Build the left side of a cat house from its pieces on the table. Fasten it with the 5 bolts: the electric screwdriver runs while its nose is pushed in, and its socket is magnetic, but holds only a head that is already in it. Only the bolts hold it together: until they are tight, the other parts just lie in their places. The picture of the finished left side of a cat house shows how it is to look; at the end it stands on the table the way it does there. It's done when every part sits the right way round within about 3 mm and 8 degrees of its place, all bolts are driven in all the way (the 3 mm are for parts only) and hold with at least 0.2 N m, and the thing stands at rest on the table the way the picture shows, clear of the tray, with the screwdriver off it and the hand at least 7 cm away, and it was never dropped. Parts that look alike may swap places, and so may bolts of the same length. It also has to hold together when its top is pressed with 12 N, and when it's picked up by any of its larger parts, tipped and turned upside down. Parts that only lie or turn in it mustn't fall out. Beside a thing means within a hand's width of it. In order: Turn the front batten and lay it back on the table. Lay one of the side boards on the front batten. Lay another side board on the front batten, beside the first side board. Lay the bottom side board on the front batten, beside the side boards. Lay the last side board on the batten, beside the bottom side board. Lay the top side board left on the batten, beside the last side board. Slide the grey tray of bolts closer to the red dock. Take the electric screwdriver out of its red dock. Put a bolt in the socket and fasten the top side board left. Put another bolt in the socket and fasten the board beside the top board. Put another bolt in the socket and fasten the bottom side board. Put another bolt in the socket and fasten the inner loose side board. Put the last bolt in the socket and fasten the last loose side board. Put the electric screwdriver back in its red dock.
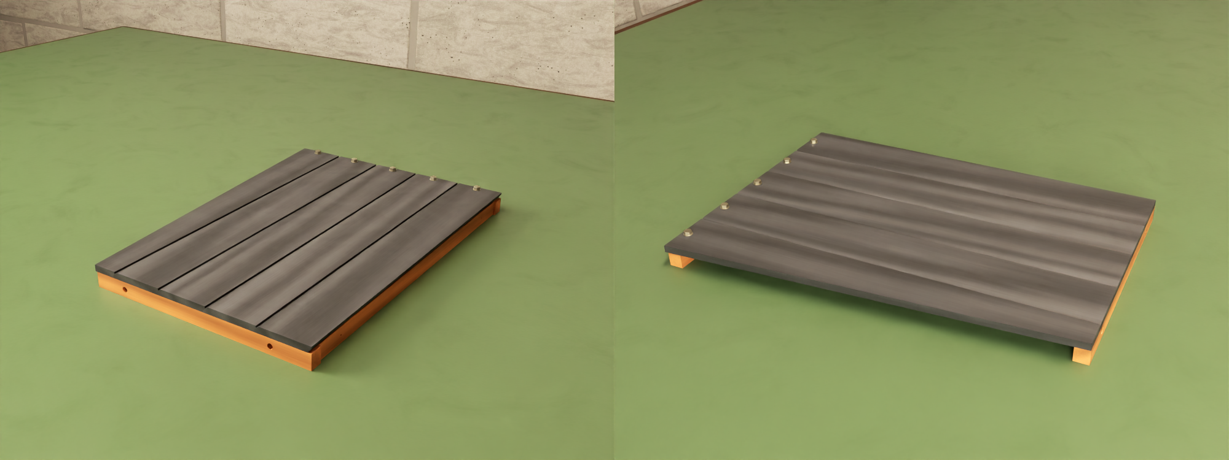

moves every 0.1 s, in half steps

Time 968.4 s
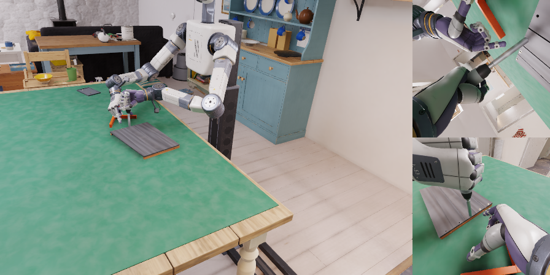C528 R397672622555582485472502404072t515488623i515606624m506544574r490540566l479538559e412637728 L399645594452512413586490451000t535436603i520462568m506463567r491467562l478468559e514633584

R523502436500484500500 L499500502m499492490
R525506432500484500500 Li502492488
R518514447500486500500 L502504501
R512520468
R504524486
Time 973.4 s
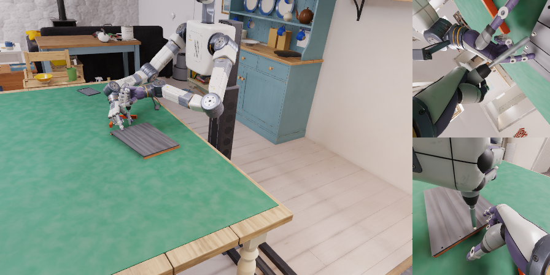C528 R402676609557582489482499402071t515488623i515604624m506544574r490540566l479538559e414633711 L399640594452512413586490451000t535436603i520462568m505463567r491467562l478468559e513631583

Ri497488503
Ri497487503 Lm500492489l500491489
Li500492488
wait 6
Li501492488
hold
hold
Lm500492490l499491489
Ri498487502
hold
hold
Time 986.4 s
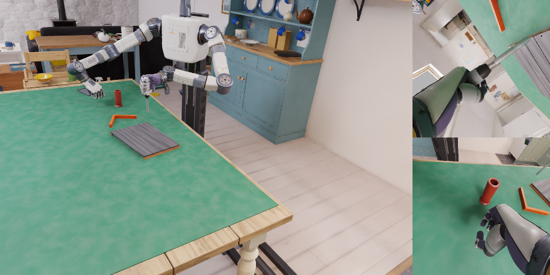C528 R336671690488594532598517487005t518533606i518561608m506543574r490540566l479539560e345613748 L427631617502511401599489501000t535436603i520462568m506463567r491467562l478468559e530628662

R441528577499476491500 Li501492488
R440526579499476491500 Lr499491494
R441522581498476488500
R442518586498476488500
R445516588497478488500
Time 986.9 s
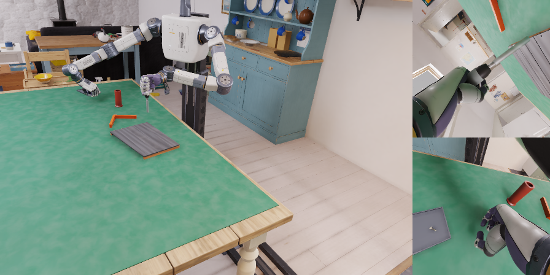C528 R320678712490596528599507510005t518533606i518561608m506543574r490540566l479539560e341612756 L427631617502511401599489501000t535436603i520462568m506463567r491467562l478468559e530628662

R451512579497480488500
R457510571498482488500
R469508552499486493500
R481506535500492496500
R491502516
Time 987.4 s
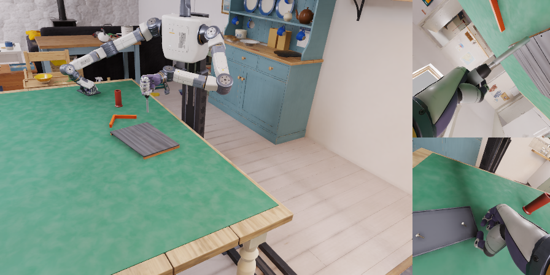C528 R311680726494597525598500521005t518533606i518561608m506543574r490540566l479539560e339611762 L427631617502511401599489501000t535436603i520462568m506463567r491467562l478468559e530628662

Li502492488
R500498500500498500500
hold
R500500500500500500500
hold
Li501492488
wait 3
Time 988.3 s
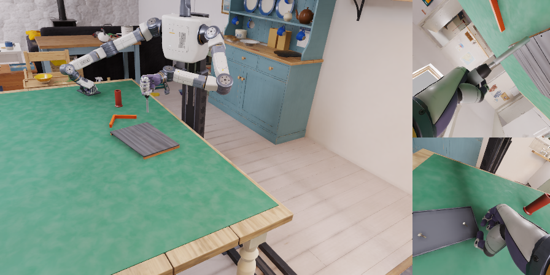C528 R311680726494597525598500522005t518533606i518561608m506543574r490540566l479539560e339611762 L427631617502511401599489501000t535436603i520462568m506463567r491467562l478468559e530628662

hold
hold
hold
Li500492488
hold
hold
hold
hold
hold
Li501492488
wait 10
Li502492488
hold
hold
hold
Li501492488
hold
hold
hold
hold
hold
Lm499492490
hold
hold
Li500492488
hold
hold
Lm500492490
hold
hold
Li501492488
hold
hold
hold
Ll500491488
Lm500492490
hold
hold
hold
Li502492488
hold
R498500504
R497500512
R494502524
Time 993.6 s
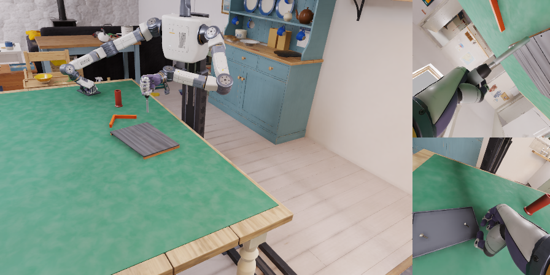C528 R311680727494597525598500522005t518533606i518561608m506543574r490540566l479539560e339611763 L427631617502511401599489501000t535436603i520462568m505463567r491467562l478468558e530628662

R492502534 Li501492488
R491504537 Ll500491489
R491508535
R493512525
R496516516
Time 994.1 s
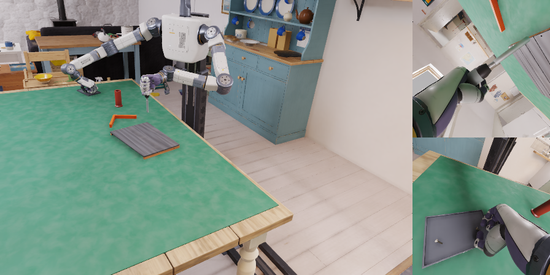C528 R309682736494597525598500522005t518533606i518561608m506543574r490540566l479539560e338611769 L427631617502511401599489501000t535436603i520462568m505463567r491467562l478468559e530628662

R498516506
R499514502
R499510502
R499508502
Li500492488
R499508502i499501501
Rt500501500i500499500
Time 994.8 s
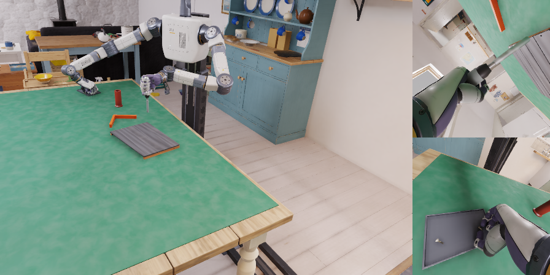C528 R309684736494597525598500522004t518533606i518561607m506543574r490540566l479539560e339612768 L427631617502511401599490501000t535436603i520462568m505463567r491467562l478468558e530628662

Rt500504499i500497499m500500498r500500498l500500498
Rt500505498i501495498m500500497r500500497 Lm501492490
Rm500500497l501500497
Rt500503499m500500497r500500497l501501497
Ri500498500m500500497r500500497 Li501492488
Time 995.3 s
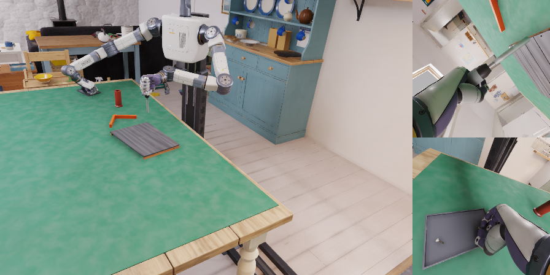C528 R309684736494597525598500522000t518538603i519556605m507543570r490540562l479540556e339612769 L427631617502511401599490501000t535436603i520462568m506463567r491467562l478468558e530628662

Rt500502501m500500497r500500497l500500498 Lm500492490
R500504500m500500497r500500497l500500498
Rt500502501i500498501m500500497l500500498
Rt500502500m500500497r500501497l500501498
Rm500500497l500501498 Lm499492490
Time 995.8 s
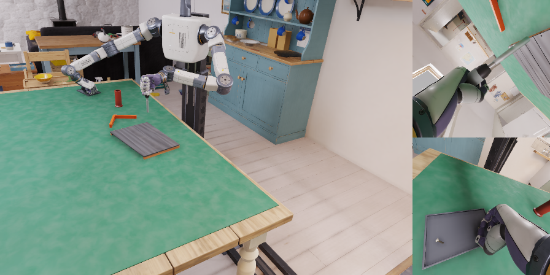C528 R309684736494597525598500522000t519540604i519554605m507543565r490541558l479540553e339612768 L427631617502511401599490501000t535436603i520462568m506463567r491467562l478468558e530628662

Rt499503500i500498500m500501498
Rr500501498l500501499
Rm500501499l500501499 Ll500491490
Rt500503499i501497499m500501499r499501499
Rr499501499
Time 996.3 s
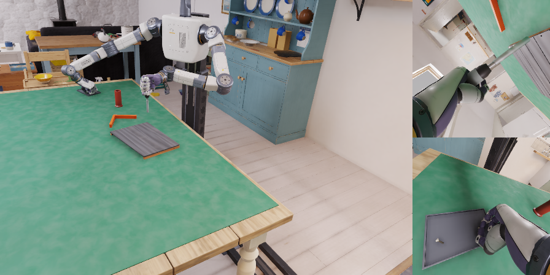C528 R309684736494597525598500522000t519540605i519554606m507545563r490542556l478542551e339612768 L427631617502511401599490501000t535436603i520462568m505463567r491467562l478467559e530628662

hold
Ri500497499 Li502492488
Rr500501500
hold
Rt500507497i501494497m500500501r500500501
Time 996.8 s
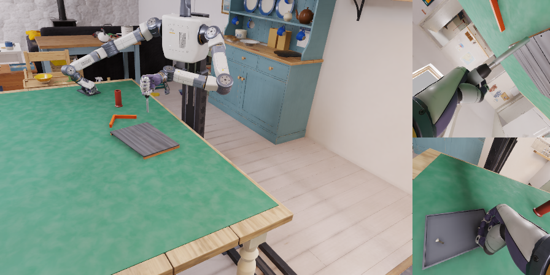C528 R309684736494597525598500522000t518540605i519554606m507545563r490543556l478542551e339612768 L427631617502511401599490501000t535436603i520462568m505463567r491466562l478467559e530628662

Rt501512493i502489494l500500501 Li501492488m500492490
Rt502514492i503487493
Ri503487492r500501499l501500500
R499504502l500500499 Lr499492493
R500498500m500500499 Ll499491489
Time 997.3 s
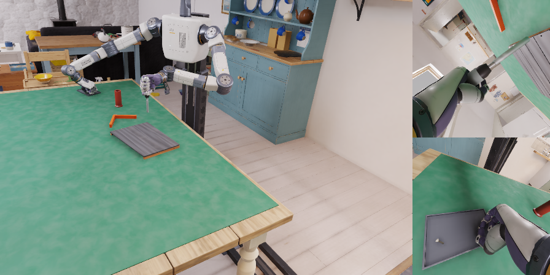C528 R309684736495597525598500522000t518541605i519554606m507545563r490543556l478542551e339612768 L427631617502511401599490501000t535436603i520462568m505463568r491466562l478467559e530628662

R500490500
R500482500
R501474503 Lm500492489
R502468501e489482515 Li500492488
R500466500
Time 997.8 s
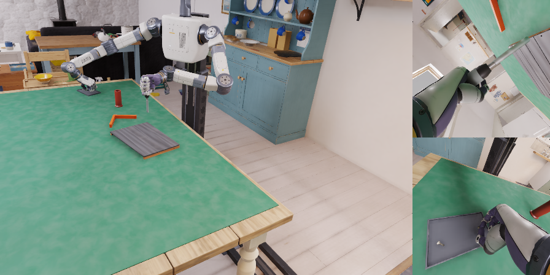C528 R309678736494597525598500522000t518541605i519554607m507545562r490543556l478542551e337610771 L427631617502511401599489501000t535436603i520462568m505463567r491467562l477467559e530628662

R498464499
R500470500
Ll500491489
hold
R500500500
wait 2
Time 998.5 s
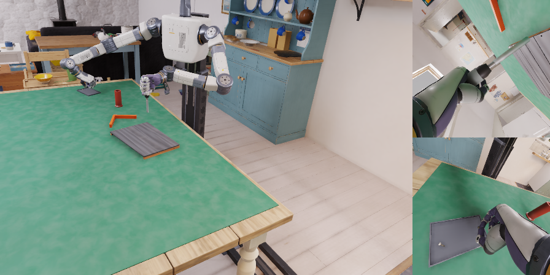C528 R309674736494597525598500522000t518541605i519554607m507545562r490543556l478542551e336607773 L427631617502511401599489501000t535436603i520462568m505463567r491467562l478467559e530629662

Li501491489
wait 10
Lr499491494
hold
Li502492488
hold
Ll500491488
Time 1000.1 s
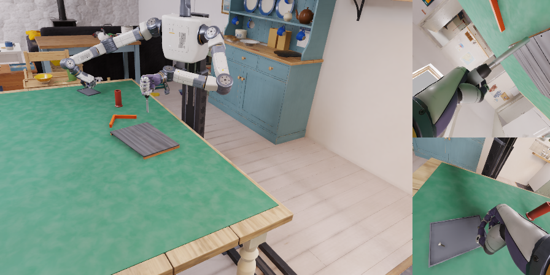C528 R309674736494597525598500522000t518541605i519554607m507545562r490543556l478542551e336607773 L427631617502511401599489501000t535436603i520462568m505463567r491466562l478467559e530629662

hold
Li501492488
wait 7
Li500491489
Lr499492493
hold
hold
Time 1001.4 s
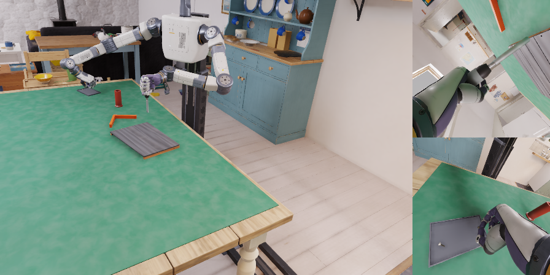C528 R309674736494597525598500522000t518541605i519554607m507545562r490543556l478542551e336607773 L427631617502511401599489501000t535436603i520462568m505463567r491467562l478468558e530629662

Ll499491489
Ri503486490
Li501492488
hold
Ll500491489
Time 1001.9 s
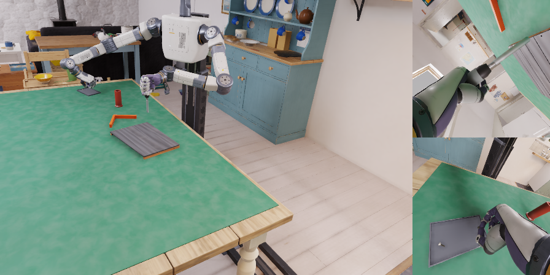C528 R309674736494597525598500522000t519541605i519554607m507545562r490543556l478542551e336607773 L427631617502511401599489501000t535436603i520462568m505463567r491467562l478468558e530629662

hold
hold
Lr499491494
hold
hold
hold
Li502492488
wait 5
Li501491489
hold
hold
hold
hold
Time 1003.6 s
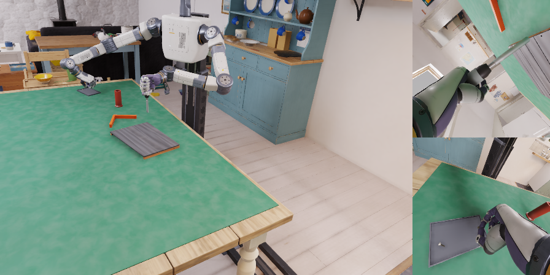C528 R309674736494597525598500522000t519541605i519554607m507545562r490543556l478542551e336607773 L427631617502511401599489501000t535436603i520462567m505463567r491466562l478468558e530629662

R497494497 L497498501502498501500i500491489
R494488489 L494496504505496504500
R486476472e495480465 L486492507509492508500
R478464456 L477490508513486514500
R472450444e495458424 L470488509516482518500
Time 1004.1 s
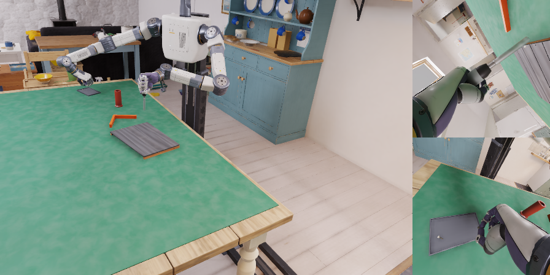C528 R306669731494597525598500522000t519541605i519554607m507545562r490543556l478542551e336604767 L424630618507517402600495506000t535436603i520462568m505463567r491466562l478468558e525630663

R469440439e498442412 L464486513521478522500i501491489
R471434451e496434429 L463484515523476523500
R484438471e493444465 L461482516522476525500
R502456505 L462482517523476523500
R519476536 L462478518522476525500
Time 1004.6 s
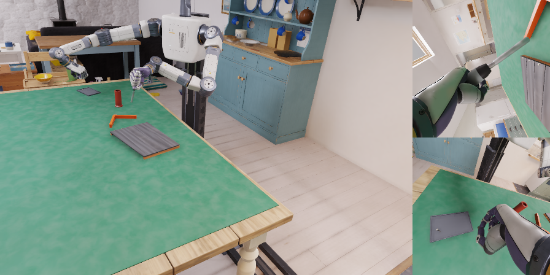C528 R301655722494597525598500522000t519541605i519553607m507545562r490543556l478542551e334591756 L416627621521537409596511527000t535436603i520462568m505463567r491466562l478468558e506635667

R529496560e477488599 L462482517522476525500
R533508564 L463482515520476524500
R529512554 L465482511521476522500
R522510540 L469486511520480519500r499492493
R512504523 L476488509515484515500
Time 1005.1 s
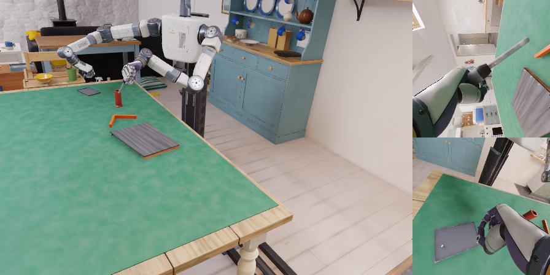C528 R308656735494597525598500522000t519541605i519553607m507545562r490543556l478542551e331589776 L406624625529558424584523549000t535436603i520462568m505463567r491466562l478468558e488636673

L484492506509490510500
L490494502504494506500
R500500500 L496498500503498503500l500491490
hold
Li502491490
R500500500
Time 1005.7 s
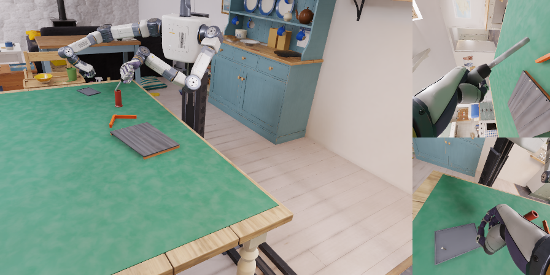C528 R309656736494597525598500522000t519541605i519553607m507545562r490543556l478542551e331589778 L404623626529562427581524553000t535436603i520462568m505463567r491466562l478467559e483635674

Ll500491489
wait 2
Li501491490
hold
B503505494
B508514484
B513524473
B518534463
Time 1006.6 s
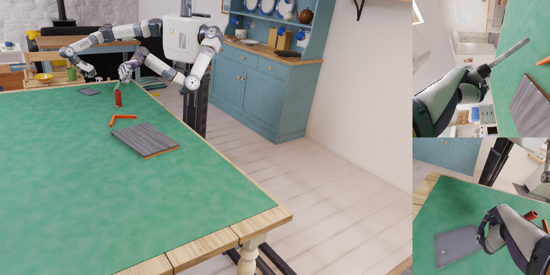C528 R310656738496597525598500518000t519541605i519553607m507545562r490543556l478542551e334589779 L401623624526561426583524550000t535436603i520462568m505463567r491466562l478467559e483635669

B522542454
B525551446
Li500491490 B525556441
B524561437
B522563436
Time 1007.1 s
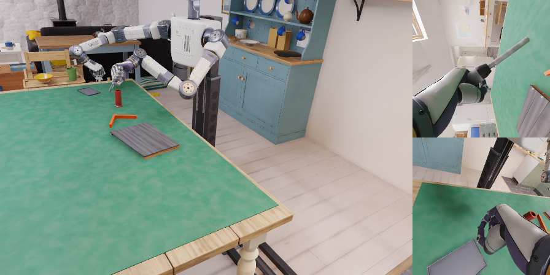C528 R325656746501597526600500498000t519541605i519553607m507545562r490543556l478542551e356589781 L391623615511562422591524532000t535436603i520462568m505463567r491466562l478467559e480635644

B519564436
B514562440
B510557444
Li501491490r499492494l499491489 B507550451
B504541459
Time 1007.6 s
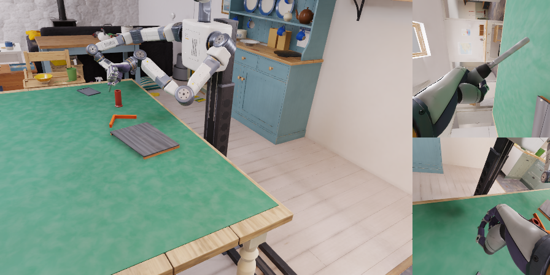C528 R346656753506597525598500478000t519541605i519553607m507545562r490543556l478542551e386589781 L386623612496562421596524514000t535436603i520462568m505463567r491466562l478467559e477635621

B502532468
B501521478
B500510490
hold
hold
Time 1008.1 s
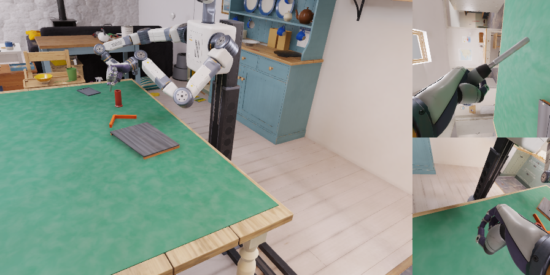C528 R357656756508597525595500470000t519541605i519553607m507545562r490543556l478542551e397589781 L384623612489562422597524505000t535436603i520462568m505463567r491466562l477467559e476635614

Li502491490
Ll500491489
L503498499r499492493
hold
hold
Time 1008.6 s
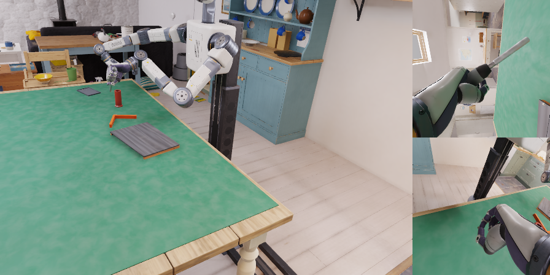C528 R357656756508597525595500470000t519541605i519553607m507545562r490543556l478542551e397589781 L384623612489562422597524505000t535436603i520462568m505463567r491466562l478467559e476635615

hold
Li501491490
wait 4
Rt502513492
hold
hold
Ll500491488
R501500494500502500500
R502500486502506501500 Li500491490
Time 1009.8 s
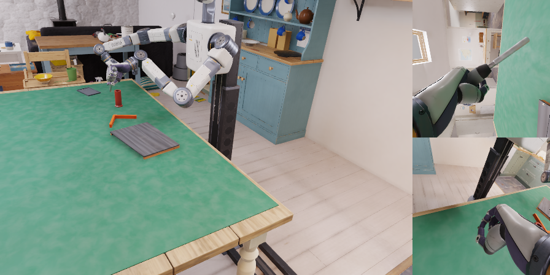C528 R357656756508597525595500470000t519541605i519553607m507545562r490543556l478542551e397589781 L384623612489562422597524505000t535436603i520462568m505463567r491466562l478467558e476635614

R506498470506514502500
R508496456508520501500
R509496443508528501500
R509496432510534502500
R510494426510536502500
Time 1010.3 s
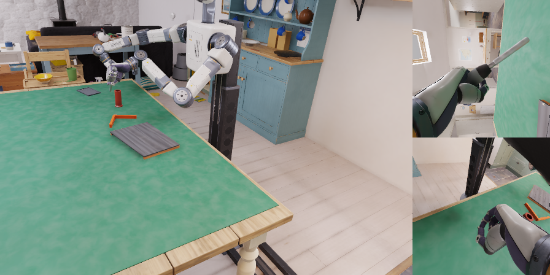C528 R358655746511595528589503454000t519541605i519553607m507545562r490543556l478542551e395591778 L384623612489562422597524505000t535436603i520462568m505463567r491466562l478467558e476635614

R511494422511536500500 Li501491490
R509494423510536498500
R509496423510536498500
R508496425510536496500e488502471
R508496430509536495500
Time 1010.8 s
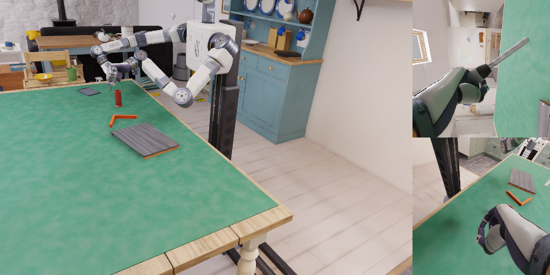C528 R361654726521592532570508429000t519541605i519553607m507545562r490543556l478542551e393593771 L384623612489562422597524505000t535436603i520462568m505463567r491466562l478467558e476635614

R508494431508536492500
R507496433508534492500
R508496431508534491500
R507498433508534491500 Ll499491489
R508498431507534488500 Li502491490
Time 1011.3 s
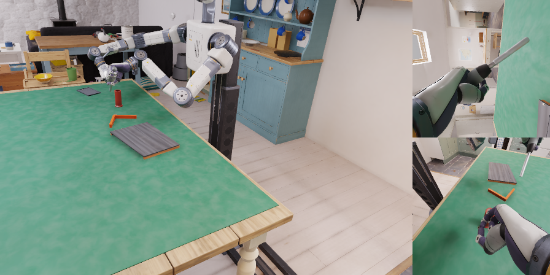C528 R364653709538587531547511412000t519541605i519553607m507545562r490543556l478542551e391595764 L384623612489562422597524505000t535436603i520462568m505463567r491466562l478467558e477635615

R507498433507534488500
R507496433508534486500e492504468
R507496433509532484500
R507496433508532482500
R507498433508532482500 Li501491490
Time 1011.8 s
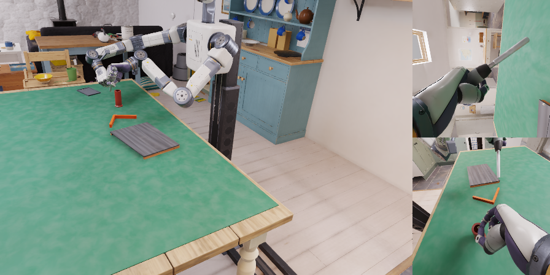C528 R366652691556579523521514403000t519541605i519553607m507545562r490543556l478542551e389597755 L384623612489562422597524505000t535436603i520462568m505463567r491466562l477467558e477635615

R505498437508532482500
R507498438509532480500 Ll500491489
R509498439507532479500
R508498440507530479500
R508498440508528477500e498506469
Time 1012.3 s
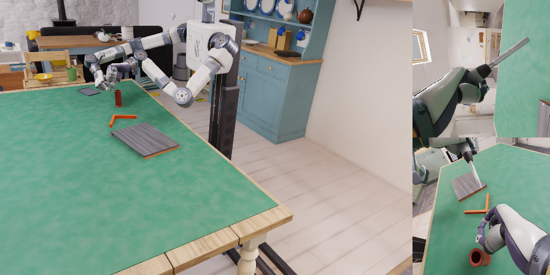C528 R369650673575565509495519402000t519541605i519553607m507545562r490543556l478542551e389600747 L384623612489562422597524505000t535436603i520462568m505463567r491466562l478467558e477635615

R506498440508528477500
R506498440508526475500
R506500444508526475500
R506500444509526473500
R507500442509526473500 Li500491490
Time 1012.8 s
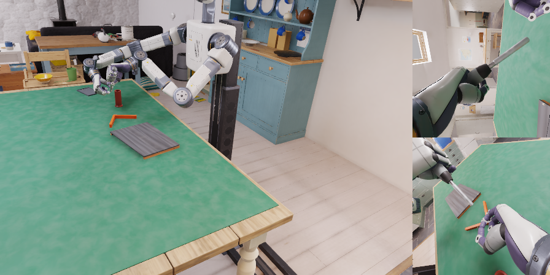C528 R371649657588547494478530407000t519541605i519553607m507545562r490543556l478542551e389603738 L384623612489562422597524505000t535436603i520462568m505463567r491466562l478467558e476635614

R508500445507524475500
R507500453505520478500
R506500466505516483500i503486489
R504500476505510489500
R503500488502506494500
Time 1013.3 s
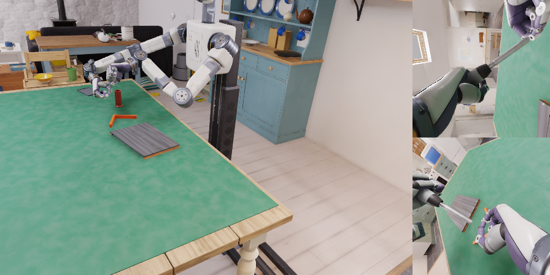C528 R372649646593532482470539413000t519541605i519553607m507545562r490543556l478542551e391606732 L384623612489562422597524505000t535436603i520462568m505463567r491466562l478467558e476635614

Li501491490
hold
Rt502513493
hold
hold
Lm500492488
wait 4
Li502491490m500492489l500491489
hold
hold
R500500500501500498500
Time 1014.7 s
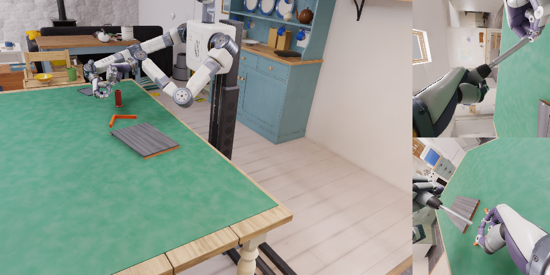C528 R372649645593531481469540414000t519541605i519553607m507545562r490543556l478542551e391606732 L384623612489562422597524505000t535436603i520462568m506463567r491466562l478467558e476635614

Li501491490
Lr500491494
hold
hold
Lr499492494
hold
hold
hold
hold
hold
Li500491490
hold
hold
hold
Lr498492493
hold
Li501491490
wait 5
Lr500492493
hold
hold
Lr499492494
hold
hold
Li502491490
hold
hold
Li501491490
hold
hold
hold
hold
R501498498
R503492497
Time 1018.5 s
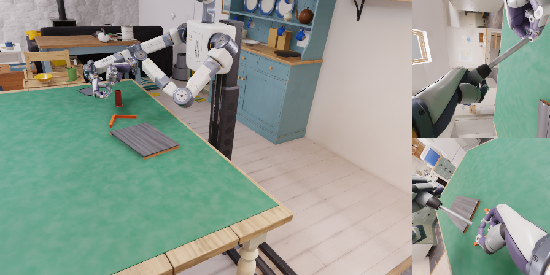C528 R372649645593530481469540414000t519541605i519553607m507545562r490543556l478542551e391606732 L384623612489562422597524505000t535436603i520462568m506463567r491466562l478467558e476635614

R504488495
R504486495
R505488493
R504490495
R504492495
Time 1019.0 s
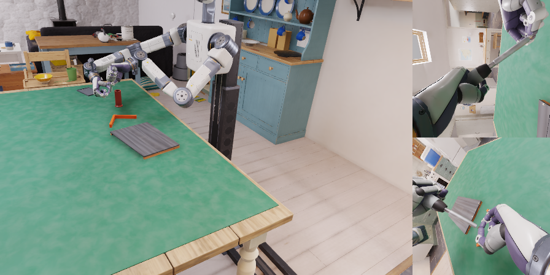C528 R373646644593531481469540414000t519541605i519553607m507545562r490543556l478542551e390605733 L384623612489562422597524505000t535436603i520462568m506463567r491466562l478467558e476635614

R502492496 Li500491490
R503494497e497492501
R503494497t501513493
R504492495
R504492495 Li501491490m499492490
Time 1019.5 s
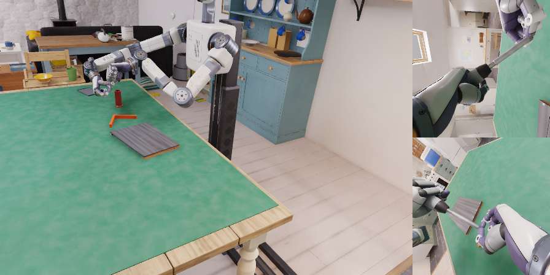C528 R374645643593531481469541414000t518541605i519554607m507545562r490543556l478542551e390604733 L384623612488562422597524505000t535436603i520462568m505463567r491466562l478467558e477635614

R504490495
R502488494
R502486494
R505486493
R505486493 Lm500492489
